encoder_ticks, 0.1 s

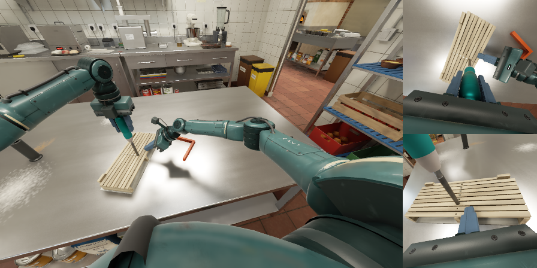R joints 68 17 -88 60 121 -33 119, 595 56 57, 22 80 -56, 96 -27 0, 0. L joints 88 16 -76 62 81 -100 29, 578 102 203, 1 0 -100, -27 -96 0, 35. Torso joints 353. Base. Head -21 42. Camera 107 -30 528, 70 -26 -67, -35 -93 0
2817,2239,1048,2728,3430,1671,3404,0,3044,2233,1178,2757,2973,911,2382,35,353,0,0,2048,1812,2526

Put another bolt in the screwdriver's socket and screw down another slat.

2817,2239,1048,2728,3430,1671,3403,0,3047,2233,1180,2757,2974,908,2382,0,353,0,0,2048,1812,2526
